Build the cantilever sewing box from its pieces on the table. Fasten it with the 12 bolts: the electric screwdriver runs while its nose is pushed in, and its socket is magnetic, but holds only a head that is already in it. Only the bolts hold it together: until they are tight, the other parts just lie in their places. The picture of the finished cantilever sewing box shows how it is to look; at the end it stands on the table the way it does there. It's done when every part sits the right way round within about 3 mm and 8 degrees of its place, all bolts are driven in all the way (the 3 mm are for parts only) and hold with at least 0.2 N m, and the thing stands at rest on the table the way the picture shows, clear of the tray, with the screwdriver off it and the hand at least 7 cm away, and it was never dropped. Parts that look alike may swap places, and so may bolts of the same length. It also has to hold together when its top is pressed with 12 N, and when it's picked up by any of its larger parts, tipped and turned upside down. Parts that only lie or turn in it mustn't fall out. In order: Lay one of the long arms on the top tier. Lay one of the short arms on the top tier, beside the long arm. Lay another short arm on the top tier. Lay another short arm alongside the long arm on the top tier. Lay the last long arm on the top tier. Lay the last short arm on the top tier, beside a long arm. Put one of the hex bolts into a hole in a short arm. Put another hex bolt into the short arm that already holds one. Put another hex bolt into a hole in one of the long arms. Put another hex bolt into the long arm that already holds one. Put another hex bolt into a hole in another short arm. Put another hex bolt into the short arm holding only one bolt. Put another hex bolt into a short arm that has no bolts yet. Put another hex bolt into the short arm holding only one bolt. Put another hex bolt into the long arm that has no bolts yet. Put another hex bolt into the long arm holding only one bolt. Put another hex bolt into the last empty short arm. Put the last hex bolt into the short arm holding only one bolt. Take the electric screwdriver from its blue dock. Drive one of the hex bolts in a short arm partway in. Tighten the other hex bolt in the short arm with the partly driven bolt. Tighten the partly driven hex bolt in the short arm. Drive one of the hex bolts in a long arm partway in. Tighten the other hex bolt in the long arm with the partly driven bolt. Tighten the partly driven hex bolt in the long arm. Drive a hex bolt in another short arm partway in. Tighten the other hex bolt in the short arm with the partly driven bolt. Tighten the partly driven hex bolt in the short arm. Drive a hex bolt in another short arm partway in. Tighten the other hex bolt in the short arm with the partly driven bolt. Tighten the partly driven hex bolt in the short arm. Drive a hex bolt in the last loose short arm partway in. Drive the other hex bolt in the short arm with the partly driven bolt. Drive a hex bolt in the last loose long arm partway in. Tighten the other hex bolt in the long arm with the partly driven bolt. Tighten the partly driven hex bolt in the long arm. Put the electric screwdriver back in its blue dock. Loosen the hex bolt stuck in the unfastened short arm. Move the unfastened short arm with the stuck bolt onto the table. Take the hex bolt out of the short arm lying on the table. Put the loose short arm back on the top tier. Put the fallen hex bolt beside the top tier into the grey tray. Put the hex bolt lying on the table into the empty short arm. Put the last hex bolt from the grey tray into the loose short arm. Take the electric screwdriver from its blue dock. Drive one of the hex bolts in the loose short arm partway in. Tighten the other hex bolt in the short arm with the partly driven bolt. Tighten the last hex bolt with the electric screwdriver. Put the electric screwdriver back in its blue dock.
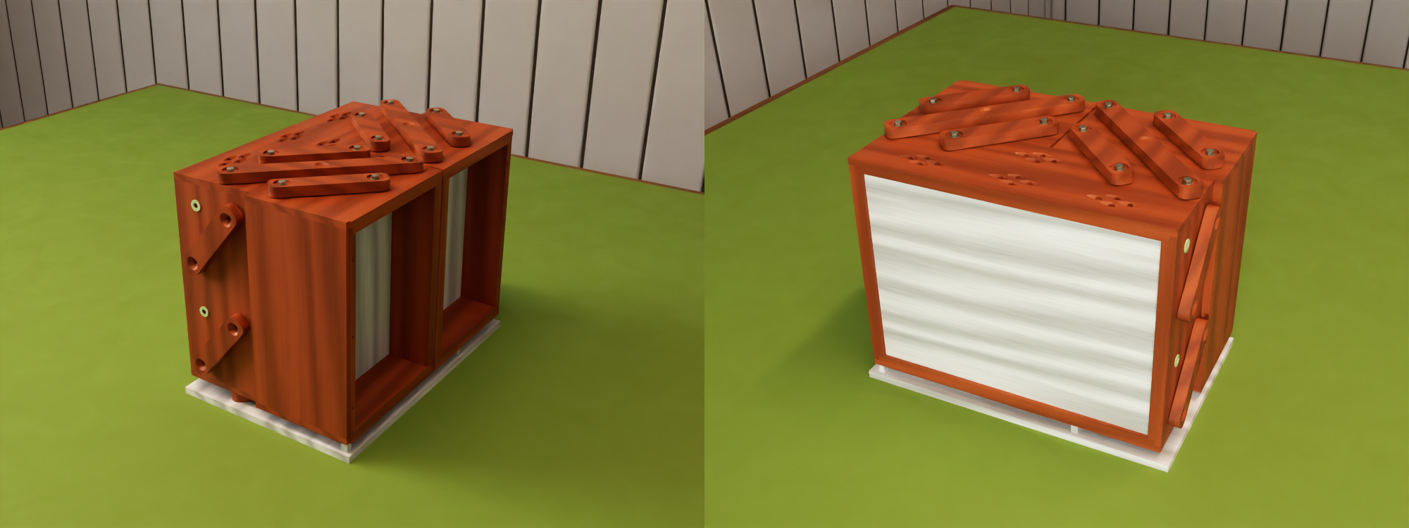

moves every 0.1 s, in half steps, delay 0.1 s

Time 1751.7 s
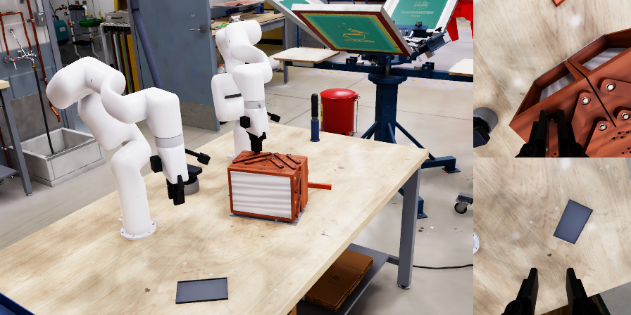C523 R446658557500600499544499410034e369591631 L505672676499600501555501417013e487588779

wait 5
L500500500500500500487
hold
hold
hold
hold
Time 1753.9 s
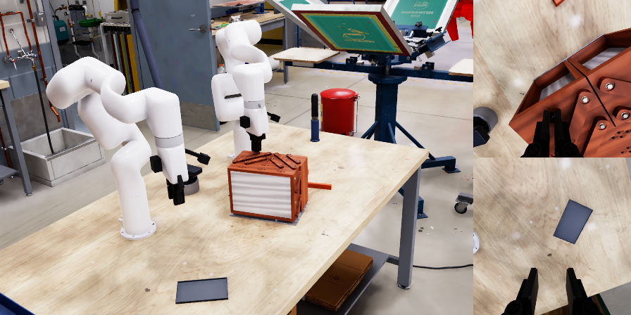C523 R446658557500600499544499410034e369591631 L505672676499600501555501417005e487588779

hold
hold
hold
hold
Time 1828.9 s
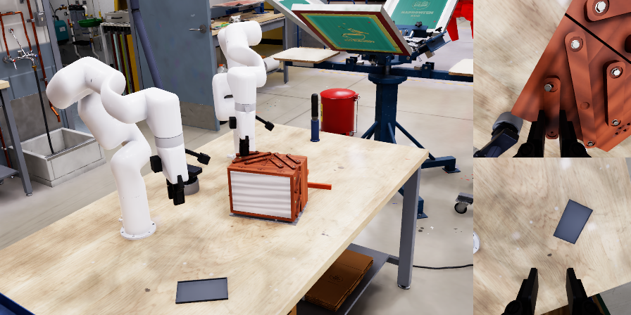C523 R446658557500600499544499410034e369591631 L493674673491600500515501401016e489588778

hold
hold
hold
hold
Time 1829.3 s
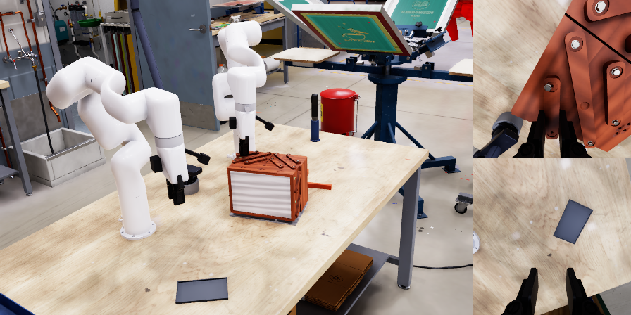C523 R446658557500600499544499410034e369591631 L493674673492600500515501401016e489588778

hold
hold
hold
hold
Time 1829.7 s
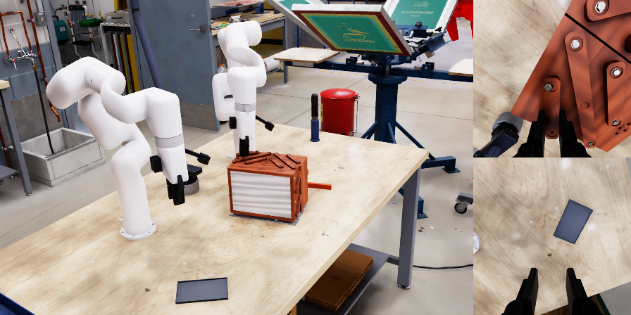C523 R446658557500600499544499410034e369591631 L493674673492600500515501401016e489588778

hold
hold
hold
hold
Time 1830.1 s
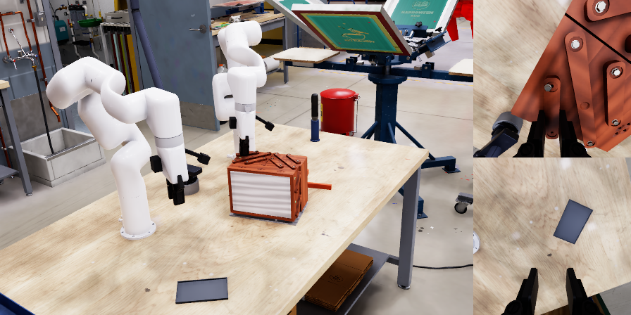C523 R446658557500600499544499410034e369591631 L493674673491600500515501401016e489588778

hold
hold
hold
hold
hold
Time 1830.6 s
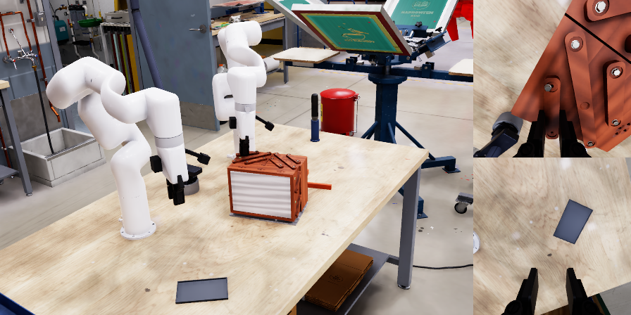C523 R446658557500600499544499410034e369591631 L493674673491600500515501401016e489588778

hold
hold
hold
hold
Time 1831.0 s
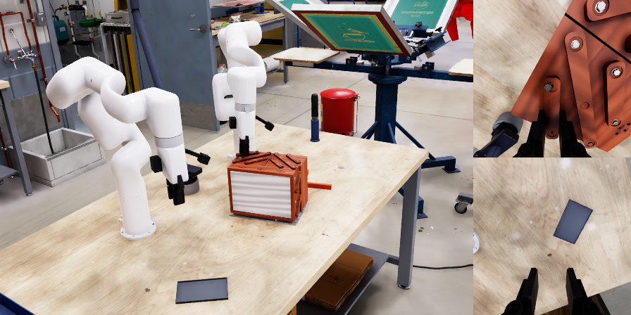C523 R446658557500600499544499410034e369591631 L493674673492600500515501401016e489588778

L500498500
L500496500498500502500
hold
L500496498500500502500
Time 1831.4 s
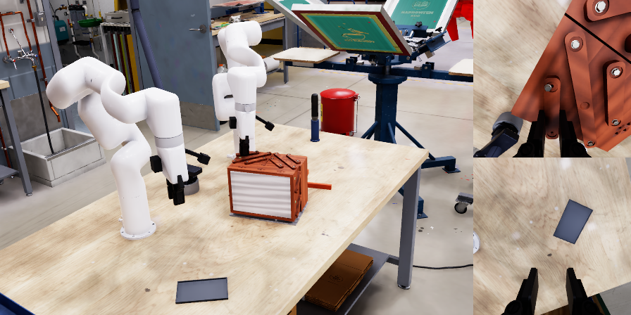C523 R446658557500600499544499410034e369591631 L493674673491600499515501401016e489588778

hold
hold
hold
hold
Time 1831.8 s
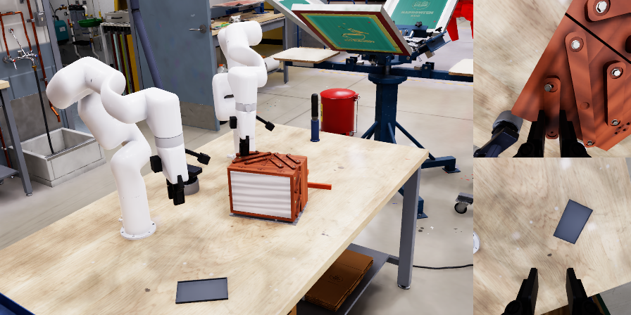C523 R446658557500600499544499410034e369591631 L493674673490600499516501401016e489588778

hold
hold
hold
hold
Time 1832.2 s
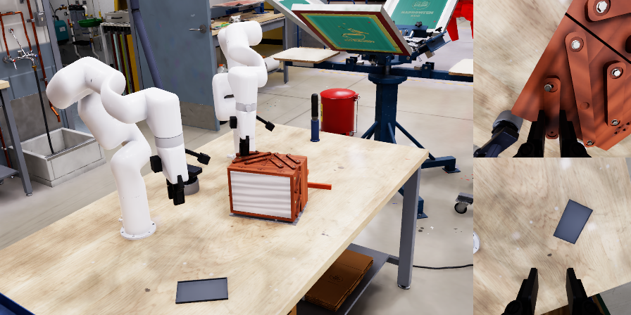C523 R446658557500600499544499410034e369591631 L493674673490599499516501401016e489588778

hold
hold
hold
hold
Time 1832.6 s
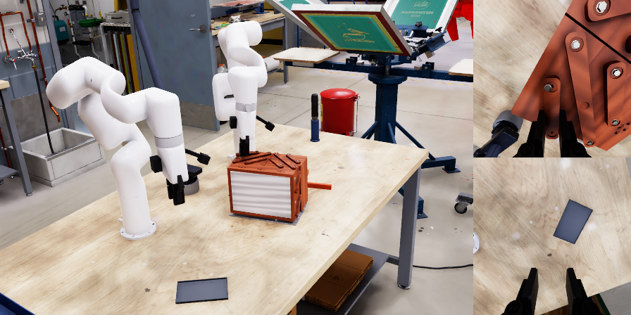C523 R446658557500600499544499410034e369591631 L493674673490599499516501401016e489588778

hold
hold
hold
hold
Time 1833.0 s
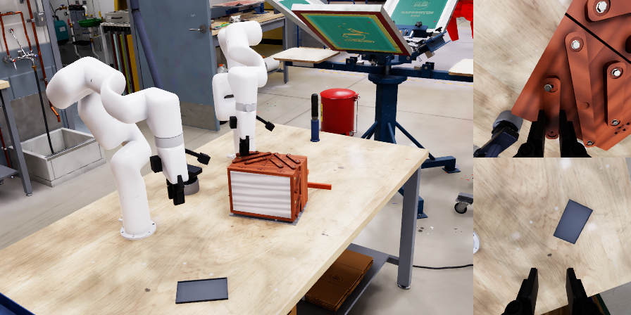C523 R446658557500600499544499410034e369591631 L493674673490599499516501401016e489588778

hold
hold
hold
L502498500498502502500
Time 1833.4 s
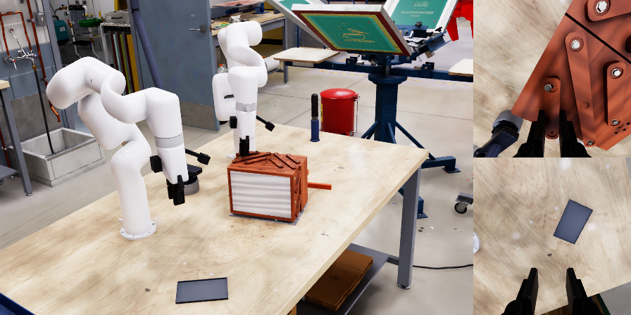C523 R446658557500600499544499410034e369591631 L493674673490599499516501401016e489588778

L502496500
hold
L502496498500500502500
hold
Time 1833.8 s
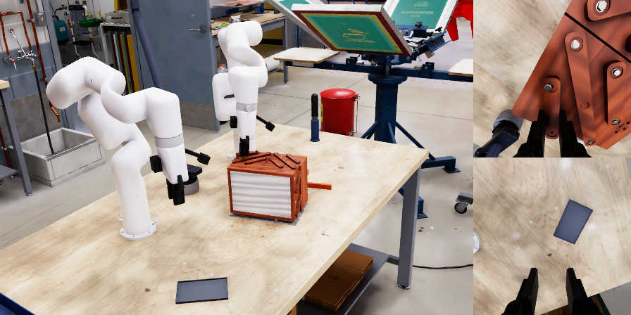C523 R446658557500600499544499410034e369591631 L493674673489599499515501401016e489588778

L502496500498500502500
hold
hold
hold
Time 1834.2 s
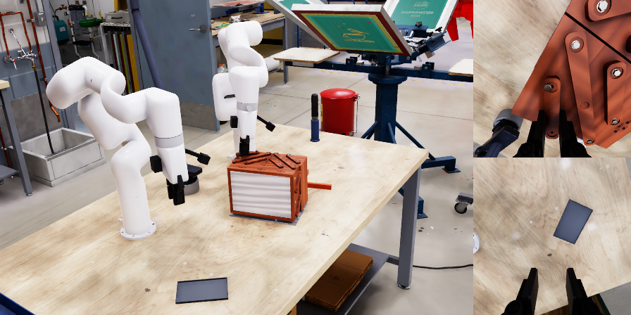C523 R446658557500600499544499410034e369591631 L493673673488599499515501401016e489588778

hold
hold
hold
hold
